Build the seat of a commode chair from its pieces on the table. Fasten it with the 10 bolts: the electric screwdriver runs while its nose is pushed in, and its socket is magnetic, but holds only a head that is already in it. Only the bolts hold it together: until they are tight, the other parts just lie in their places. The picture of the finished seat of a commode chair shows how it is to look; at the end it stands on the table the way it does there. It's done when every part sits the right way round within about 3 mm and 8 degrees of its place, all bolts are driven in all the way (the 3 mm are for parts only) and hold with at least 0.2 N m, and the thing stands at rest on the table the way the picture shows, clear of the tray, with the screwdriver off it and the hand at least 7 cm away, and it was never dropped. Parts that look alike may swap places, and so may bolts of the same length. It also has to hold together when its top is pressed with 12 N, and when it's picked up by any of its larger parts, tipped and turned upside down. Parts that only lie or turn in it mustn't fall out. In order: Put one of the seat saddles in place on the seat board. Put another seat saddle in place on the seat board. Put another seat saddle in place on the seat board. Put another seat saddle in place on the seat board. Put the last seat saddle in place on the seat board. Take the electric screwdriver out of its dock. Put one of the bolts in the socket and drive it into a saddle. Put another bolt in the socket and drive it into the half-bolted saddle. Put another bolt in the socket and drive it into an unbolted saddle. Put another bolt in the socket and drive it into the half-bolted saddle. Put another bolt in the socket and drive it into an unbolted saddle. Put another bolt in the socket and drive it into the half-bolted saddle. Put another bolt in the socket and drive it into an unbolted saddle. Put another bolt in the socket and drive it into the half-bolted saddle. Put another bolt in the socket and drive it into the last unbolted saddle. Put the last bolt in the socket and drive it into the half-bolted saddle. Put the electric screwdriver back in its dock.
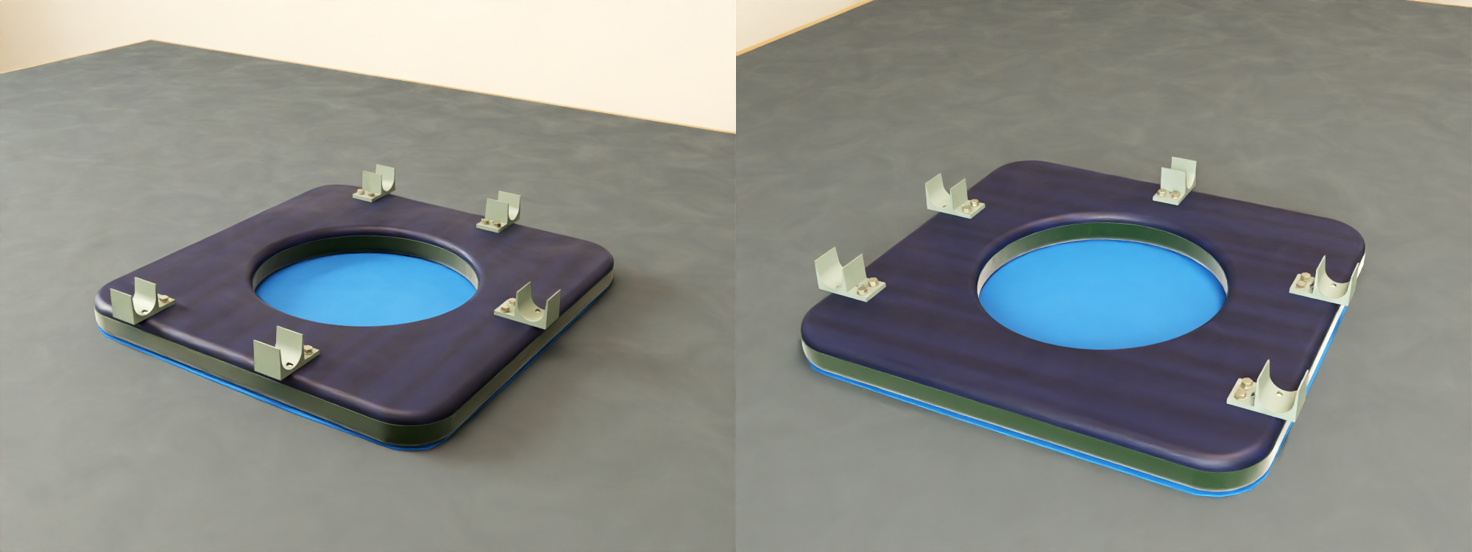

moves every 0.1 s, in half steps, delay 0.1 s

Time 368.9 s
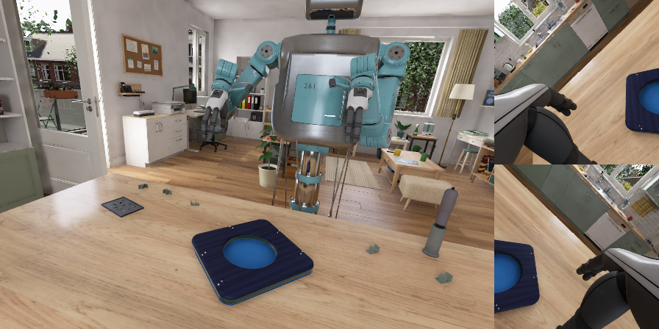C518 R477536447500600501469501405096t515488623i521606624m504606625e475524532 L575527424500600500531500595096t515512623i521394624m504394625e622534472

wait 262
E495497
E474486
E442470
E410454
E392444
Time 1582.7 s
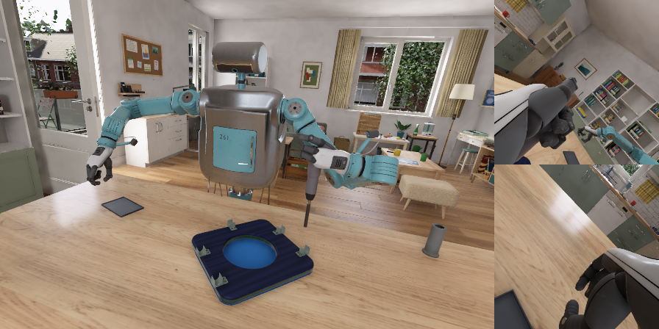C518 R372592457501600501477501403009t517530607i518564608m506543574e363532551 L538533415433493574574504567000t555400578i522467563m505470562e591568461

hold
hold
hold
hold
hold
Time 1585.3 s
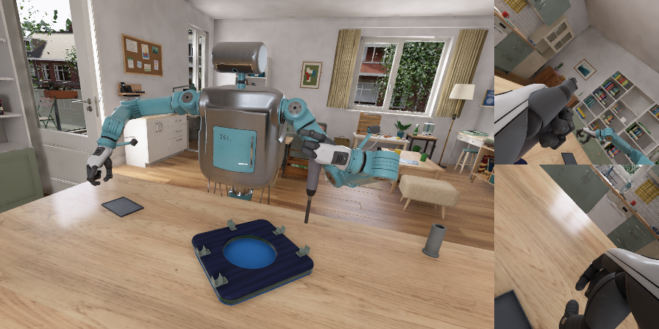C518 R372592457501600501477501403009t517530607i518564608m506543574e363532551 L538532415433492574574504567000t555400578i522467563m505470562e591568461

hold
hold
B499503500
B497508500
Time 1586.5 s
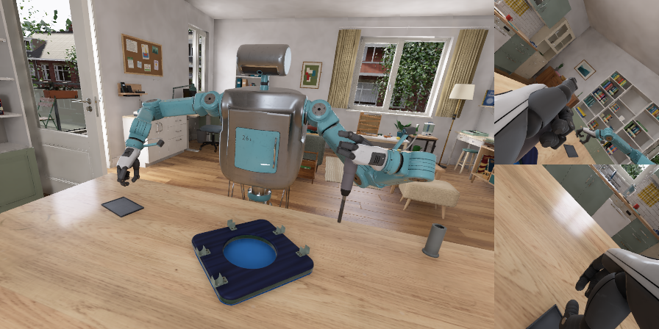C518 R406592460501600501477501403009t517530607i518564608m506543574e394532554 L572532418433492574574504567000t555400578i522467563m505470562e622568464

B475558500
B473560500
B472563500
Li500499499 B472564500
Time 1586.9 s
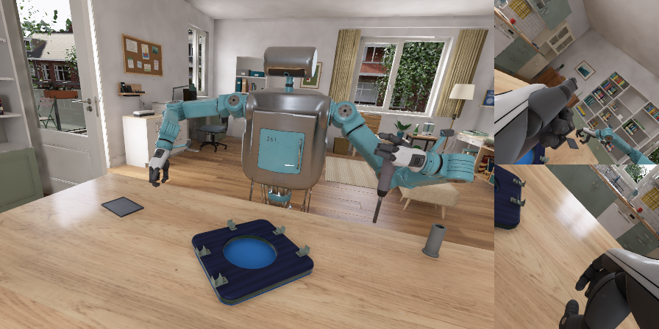C518 R431592463501600501477501403009t517530607i518564608m506543574e422532557 L597532421433492574574504567000t555400578i522467563m505470562e650568467

B472565501
B471566501
B471566500
B472564500
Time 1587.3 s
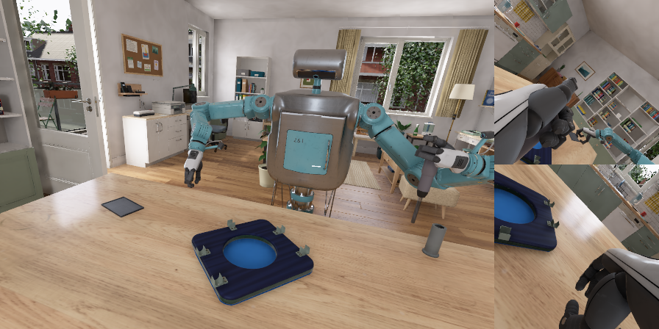C518 R463592466501600501477501403009t517530607i518564608m506543574e453532560 L629532424433492574574504567000t555400578i522467563m505470562e682568470

B473562501
B474559501
B476556500
B477553500
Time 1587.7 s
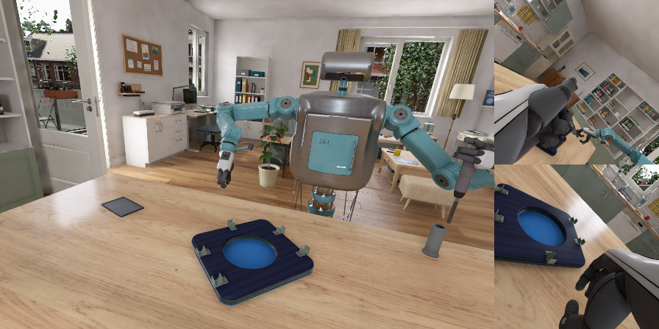C518 R491592469500600501477501403009t517530607i518564608m506543574e482532563 L658532427433492574574504567000t555400578i522467563m505470562e710568473

B479549500
B481543500
B483537500
B486532500
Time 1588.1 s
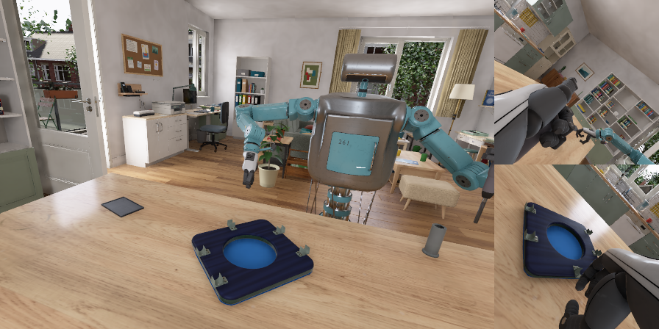C518 R512592471500600501477501403009t517530607i518564608m506543574e503532566 L679532430433492574574504567000t555400578i522467563m505470562e731568476

B489526500
B492520500
B494513501
B497506500
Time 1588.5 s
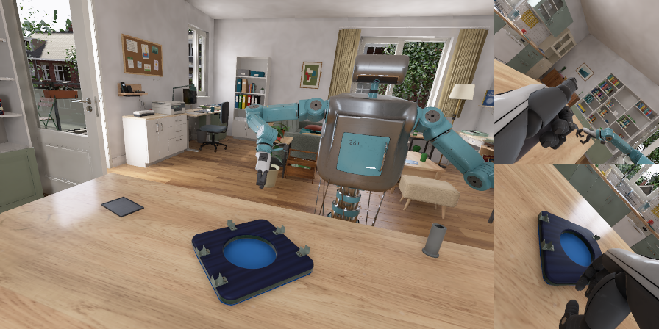C518 R523592472500600501477501403009t517530607i518564608m506543574e513532566 L689532431433492574574504568000t555400578i522467563m505470562e741568477

hold
hold
hold
hold
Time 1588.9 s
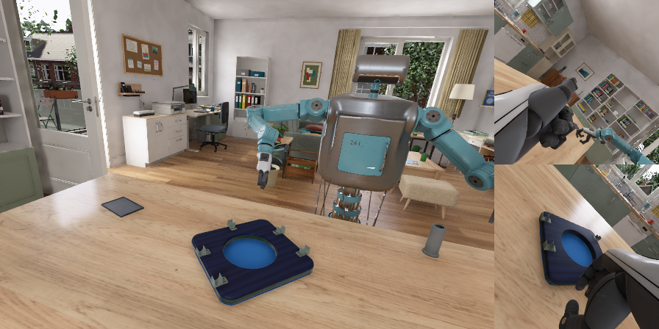C518 R522592472501600501477501403009t517530607i518564608m506543574e513532567 L689532431433492574574504567000t555400578i522467563m505470562e741568477

hold
hold
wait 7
Li500498501m500498501
Lt501500500i500498500m500498500
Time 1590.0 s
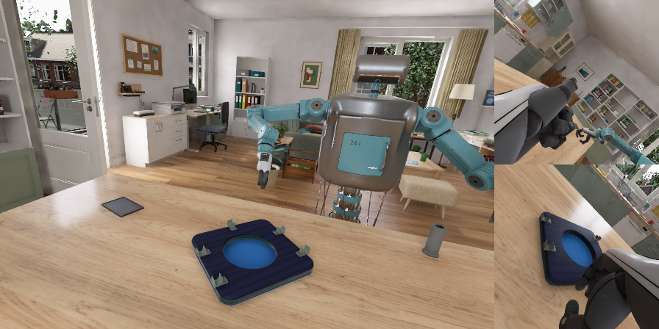C518 R522592472501600501477501403009t517530607i518564608m506543574e513532567 L689532431433492574574504567000t555400578i522467564m505470563e741568477

Li500498499
Li500498497m500498497
hold
Lt499500500m500497493
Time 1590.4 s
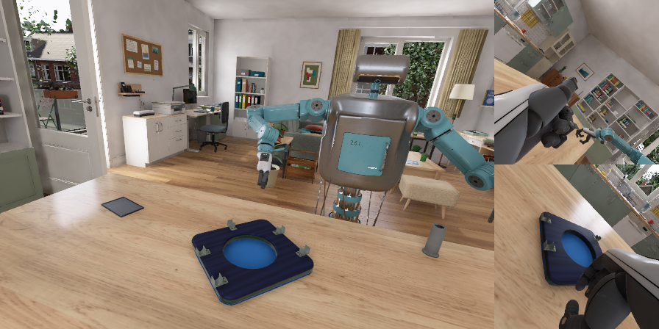C518 R522592472501600501477501403009t517530607i518564608m506543574e513532567 L689532431433492574574504567000t556401578i522466564m505469564e741568477

Lm500497492
hold
Lt499500500
Li500498498
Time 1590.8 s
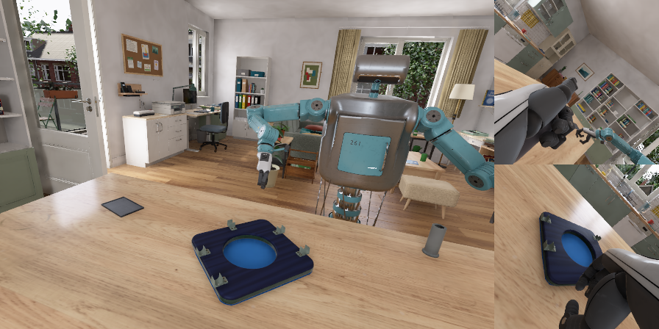C518 R522592472501600501477501403009t517530607i518564608m506543574e513532567 L689532431433492574574504567000t555400578i522466563m505470562e741568477

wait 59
L500498500
L498490501499494498500
L494480502499488498500
L482472503500482500500
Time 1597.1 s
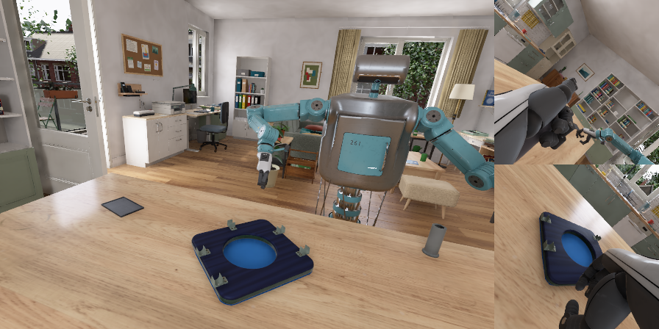C518 R522592472501600501477501403009t517530607i518564608m506543574e513532567 L688531431431492572572503569000t554400578i522467563m505470562e742568478

L468468501500478500500
L448472501498476501500
L433478501498478501500
L419488500500480500500
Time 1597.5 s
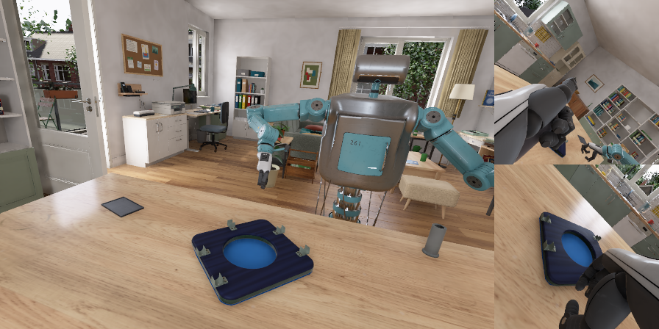C518 R522592472501600501477501403009t517530607i518564608m506543574e513532567 L680525430421492561560504580000t554400578i522467563m505470562e742571481

L411496497500484500500
L411500495500484500500
L415500495499482498500
L427506497499476498500
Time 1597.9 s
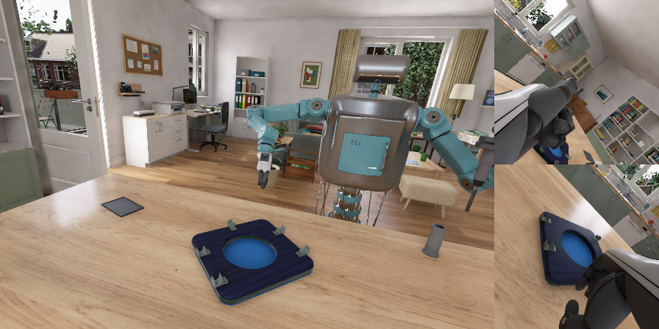C518 R522592472501600501477501403009t517530607i518564608m506543574e513532567 L659524429413492549549504587000t554400578i522467563m505470562e737573480

L441514499500474500500
L461528501500474500500
L479540502500478500500
L490544502
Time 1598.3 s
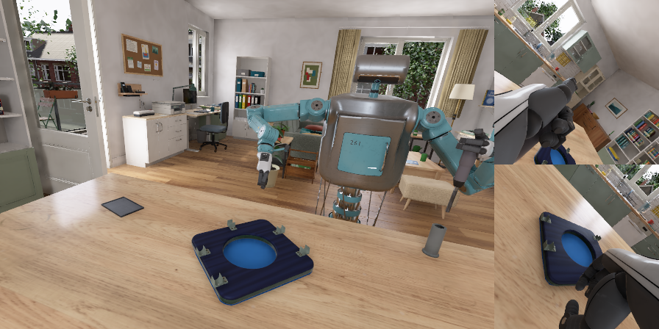C518 R522592472501600501477501403009t517530607i518564608m506543574e513532567 L650530428406491533533504594000t554400578i522466563m505470562e736578485

L496540502499496498500
L500530500501498497500
L502520499
L502510499
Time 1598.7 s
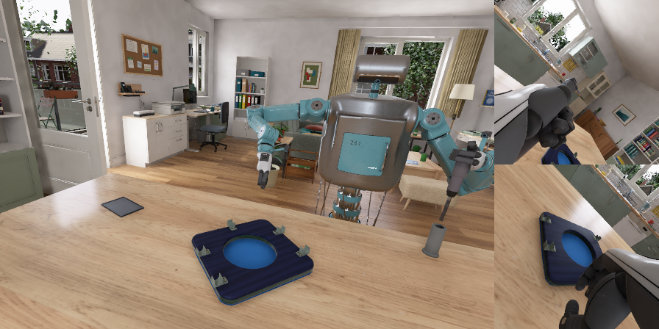C518 R522592472501600501477501403009t517530607i518564608m506543574e513532567 L649536429405491531531503595000t554400578i522466563m505470562e735580489

hold
hold
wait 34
L500500500
L500502500
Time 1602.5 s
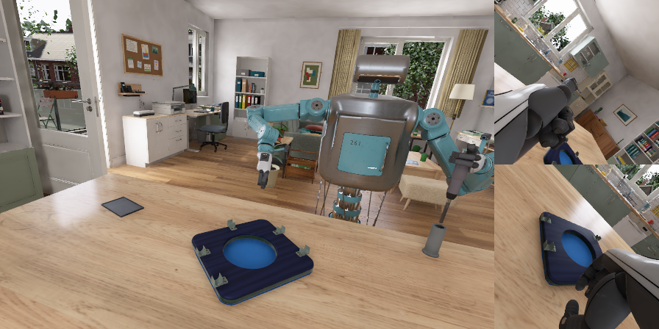C518 R522592472501600501477501403009t517530607i518564608m506543574e513532567 L649537428405491531531503595000t554400578i522466563m505470562e735580489

L500506500
L499510498
L499514498
L499516498
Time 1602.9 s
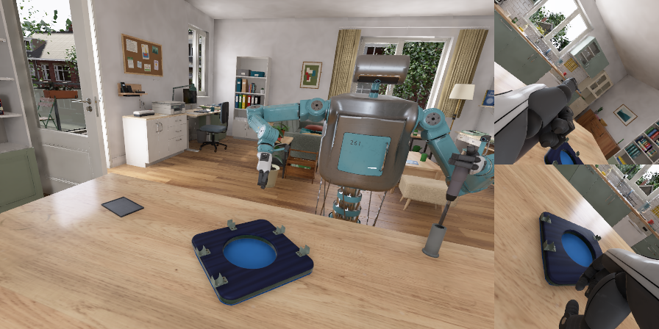C518 R522592472501600501477501403009t517530607i518564608m506543574e513532567 L649539428405492531531503595000t554400578i522466563m505470562e735581490

L500518500
L503522501
L503528501
L501536502
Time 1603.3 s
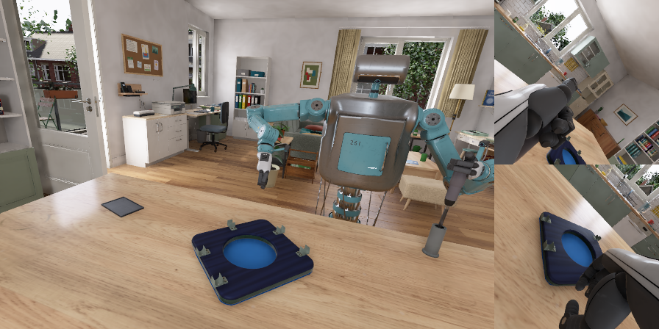C518 R522592472501600501477501403009t517530607i518564608m506543574e513532567 L650545428405491531531503595000t554400578i522466563m505470562e734583493

L498542501
L496546502
L498548501
L499548498
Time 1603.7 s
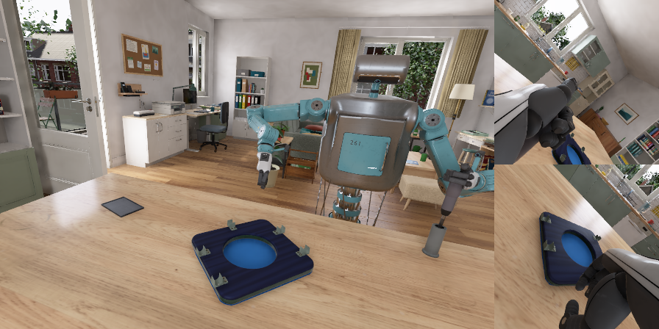C518 R522592472501600501477501403009t517530607i518564608m506543574e513532567 L649554428405491531531503595000t554400578i522466563m505470562e731586497

L499544498
L500534500
L500522500
L500510500
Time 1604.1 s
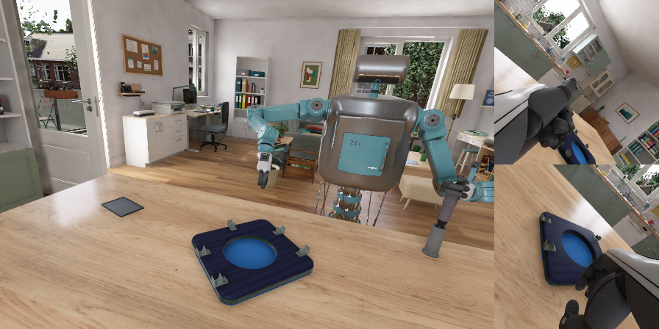C518 R522592472501600501477501403009t517530607i518564608m506543574e513532567 L649561428405491531531503595000t554400578i522466563m505470562e729588500

hold
hold
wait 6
L499502498
L501504497
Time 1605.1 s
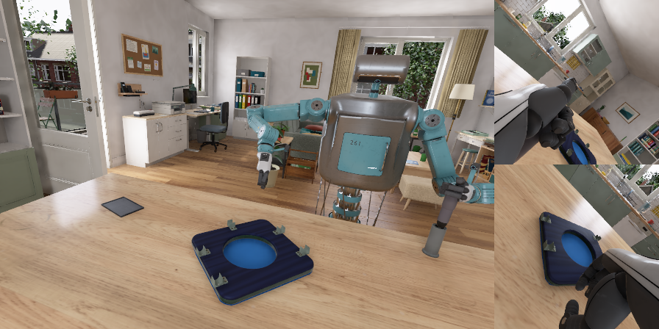C518 R522592472501600501477501403009t517530607i518564608m506543574e513532567 L649562428405492531531503595000t554400578i522466563m505470562e729588500

L504502498
L504502500
L504504505
L502506506
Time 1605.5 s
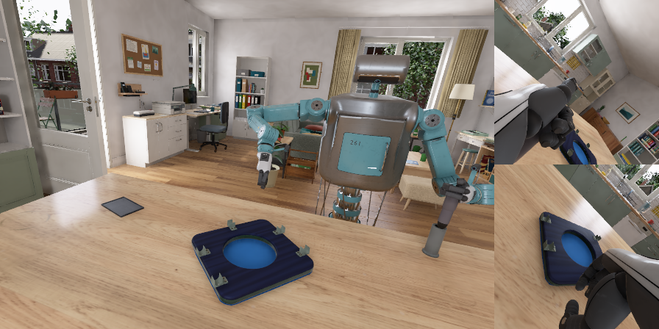C518 R522592472501600501477501403009t517530607i518564608m506543574e513532567 L650562428405491531531503595000t554400578i522466563m505470562e729588500

L498504505
L495504504
L494502502
L495502498
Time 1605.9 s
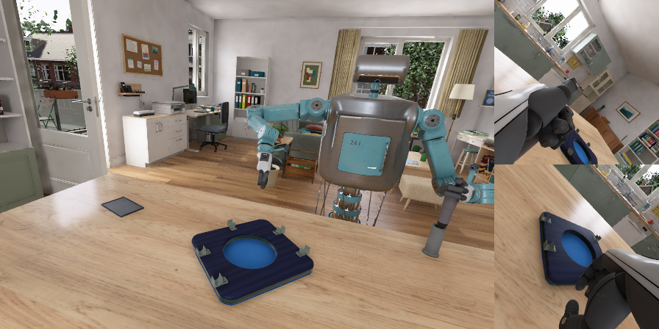C518 R522592472501600501477501403009t517530607i518564608m506543574e513532567 L649563429405493531531504595000t554400578i522467563m505470562e729588501

L496502495
L498502494
L500502496
L503502497
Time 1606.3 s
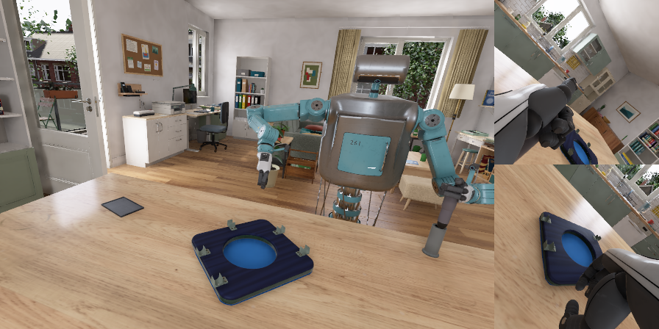C518 R522592472501600501477501403009t517530607i518564608m506543574e513532567 L649563428405493531531504595000t554400578i522466563m505470562e728588500

L504502500
hold
L501500502
L499500503
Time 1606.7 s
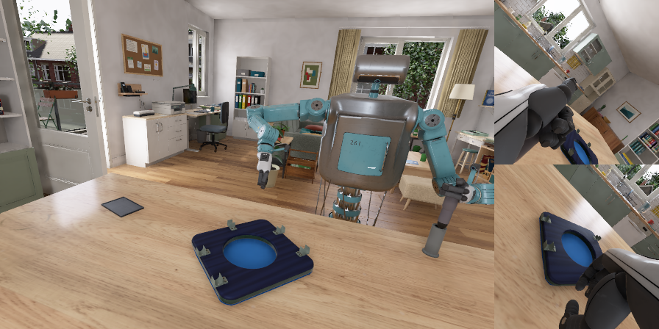C518 R522592472501600501477501403009t517530607i518564608m506543574e513532567 L649563428405493531531503595000t554400578i522466563m505470562e729588500

hold
L500502500
L500502500
hold
hold
L500500500
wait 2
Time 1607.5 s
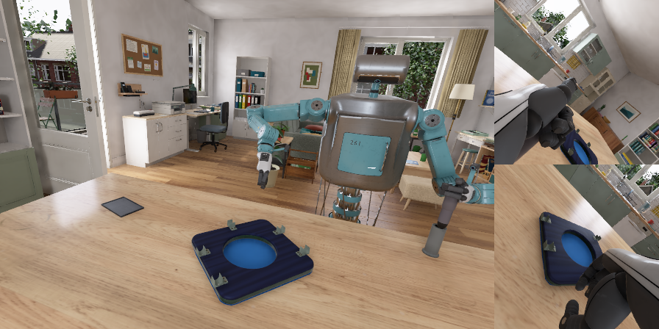C518 R522592472501600501477501403009t517530607i518564608m506543574e513532567 L649563428405492531531503595000t554400578i522466563m505470562e729588500

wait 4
Le487506506
hold
hold
hold
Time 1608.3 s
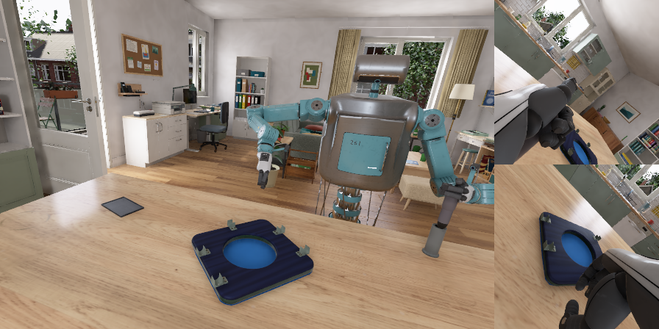C518 R522592472501600501477501403009t517530607i518564608m506543574e513532567 L649563428405492531531503595000t554400578i522466563m505470562e727589501

L499502498
L498502496
L502502495
L507502495
L509500500
